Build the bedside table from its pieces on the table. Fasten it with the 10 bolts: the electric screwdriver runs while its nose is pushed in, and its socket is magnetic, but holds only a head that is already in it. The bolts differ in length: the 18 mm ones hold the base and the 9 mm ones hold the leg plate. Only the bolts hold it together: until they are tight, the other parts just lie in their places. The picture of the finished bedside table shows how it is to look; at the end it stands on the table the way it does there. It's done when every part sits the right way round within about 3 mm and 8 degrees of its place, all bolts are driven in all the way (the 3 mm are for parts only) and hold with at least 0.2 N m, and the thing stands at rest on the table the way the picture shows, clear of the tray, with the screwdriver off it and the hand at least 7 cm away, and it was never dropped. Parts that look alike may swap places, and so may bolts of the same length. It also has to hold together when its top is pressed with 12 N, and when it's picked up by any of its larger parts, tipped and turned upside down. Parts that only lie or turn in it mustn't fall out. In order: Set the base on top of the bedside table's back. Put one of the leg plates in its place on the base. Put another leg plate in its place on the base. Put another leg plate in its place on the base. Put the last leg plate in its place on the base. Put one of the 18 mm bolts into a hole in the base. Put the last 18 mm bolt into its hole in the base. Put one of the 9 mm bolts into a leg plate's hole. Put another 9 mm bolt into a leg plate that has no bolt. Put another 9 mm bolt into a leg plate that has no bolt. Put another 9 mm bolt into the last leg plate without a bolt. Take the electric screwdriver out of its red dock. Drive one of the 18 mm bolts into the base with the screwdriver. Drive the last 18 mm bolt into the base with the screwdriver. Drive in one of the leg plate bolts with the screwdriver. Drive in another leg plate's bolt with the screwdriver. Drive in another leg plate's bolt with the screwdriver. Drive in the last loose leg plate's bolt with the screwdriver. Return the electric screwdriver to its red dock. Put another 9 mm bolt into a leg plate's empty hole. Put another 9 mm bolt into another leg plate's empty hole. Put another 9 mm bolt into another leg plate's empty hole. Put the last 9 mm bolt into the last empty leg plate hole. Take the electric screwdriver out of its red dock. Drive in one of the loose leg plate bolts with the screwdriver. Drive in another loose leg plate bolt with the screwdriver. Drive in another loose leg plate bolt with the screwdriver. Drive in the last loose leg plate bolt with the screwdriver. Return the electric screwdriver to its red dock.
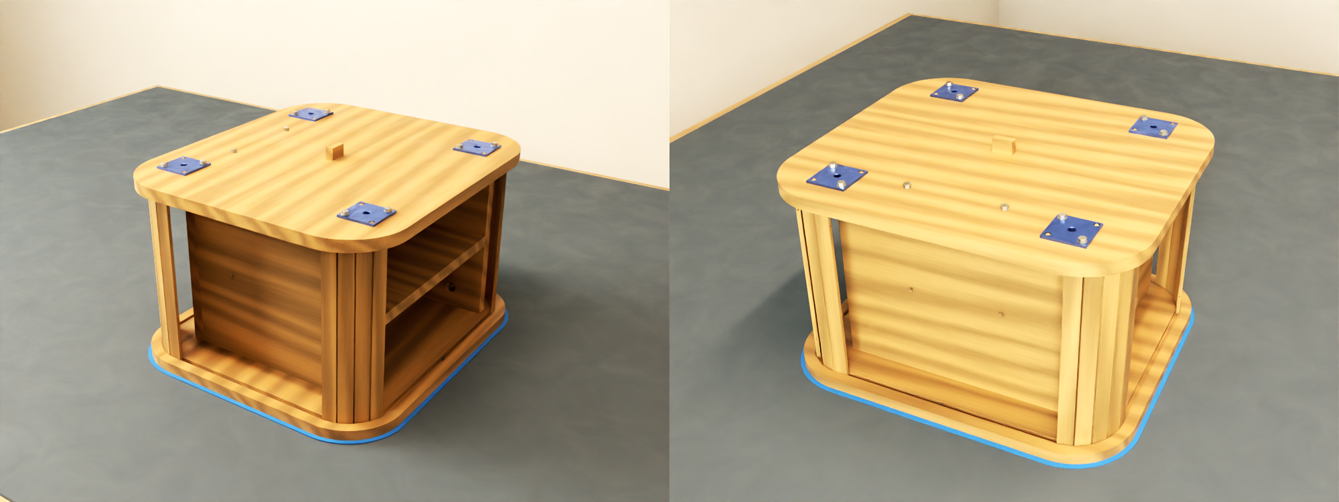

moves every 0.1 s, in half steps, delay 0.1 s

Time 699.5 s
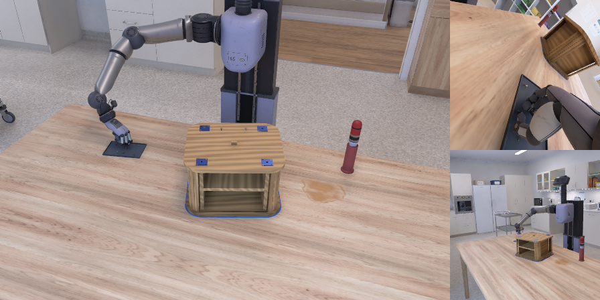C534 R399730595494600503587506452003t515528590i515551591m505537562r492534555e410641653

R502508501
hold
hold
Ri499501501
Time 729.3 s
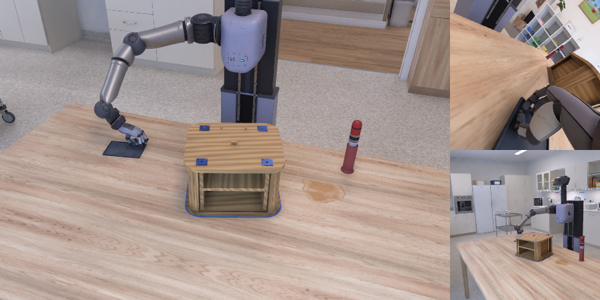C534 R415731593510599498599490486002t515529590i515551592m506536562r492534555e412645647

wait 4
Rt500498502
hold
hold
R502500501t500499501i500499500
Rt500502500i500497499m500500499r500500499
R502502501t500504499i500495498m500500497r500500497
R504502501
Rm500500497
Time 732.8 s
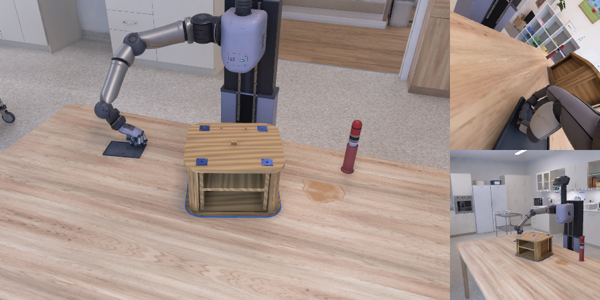C534 R415731593510599498599490486000t515533590i516544591m506538553r492536547e412644647

R500492500i500496498
R500492500
hold
hold
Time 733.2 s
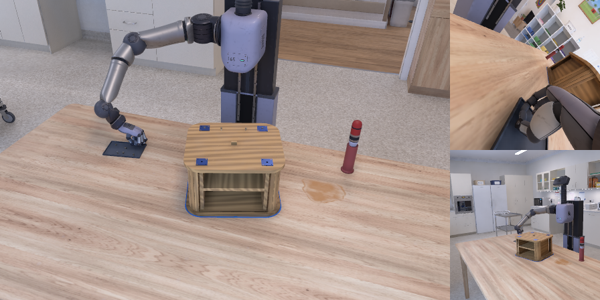C534 R415730593510599498599490486000t514534590i516544591m506538553r492536547e411644647

R502498501
Rt501504498
hold
hold
R502496501t501503499i501497498
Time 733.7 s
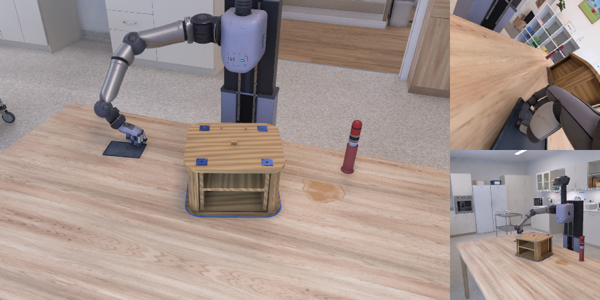C534 R415730593510599498599490486000t514534590i516544591m506538553r492536547e411644647

R502492501m500500501
R502484501i501498499m500499502r500500501
R502474501t501502499m500499503r500499502
R502470501i500499499
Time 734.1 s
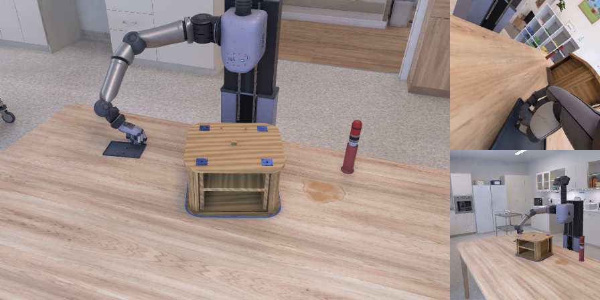C534 R415729593510599498599490486000t515534590i516544591m506537554r492536548e411643648

R502472501t500501500m500500502r500499502
R502478501m500500502r500500502
Rr500500502
Rm500500502
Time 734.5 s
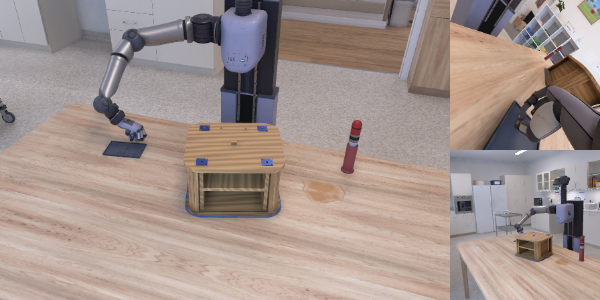C534 R415725593510599498599490486000t515534590i516545591m506537557r492535550e410641650

hold
Rr500500501
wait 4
Rm500500501
hold
hold
hold
Ri500499500
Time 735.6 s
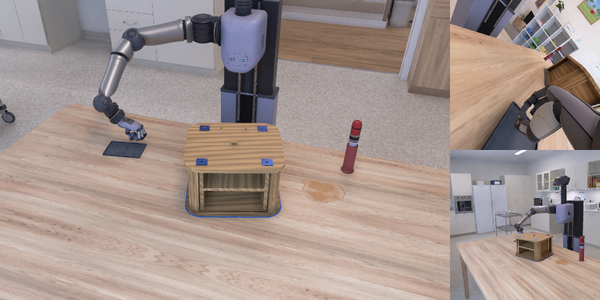C534 R415724593510599498599490486000t515534590i516545591m506537559r492535552e410641650

hold
hold
hold
hold
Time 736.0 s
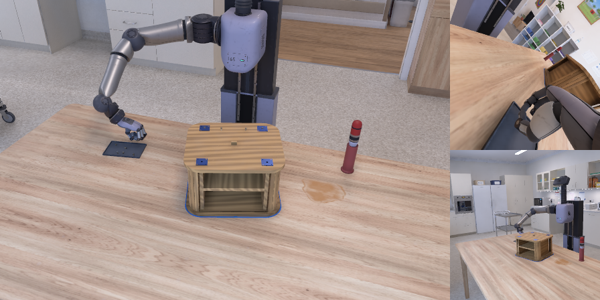C534 R415724593510599498599490486000t515534590i516545592m506537559r492535552e410641650

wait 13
R502490501
R502480501
R504456501
R504430501
R502402499
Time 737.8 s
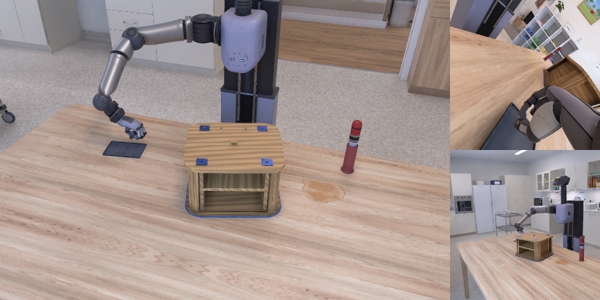C534 R415721593510599498599490486000t515534590i516545592m506537559r492535552e410639652

R502382499
R502370499
R502366499
R502364501
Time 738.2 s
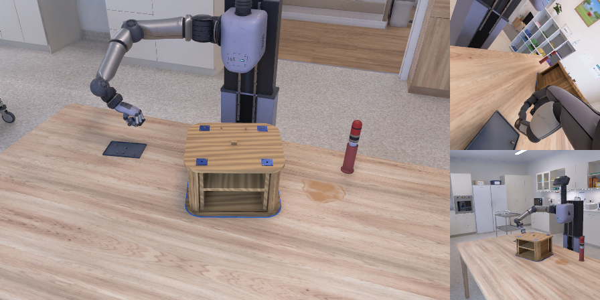C534 R415703593510600498599490486000t515534590i516545592m506537559r492535552e409633659

R502364501
R504372501
R504382501
R504404501
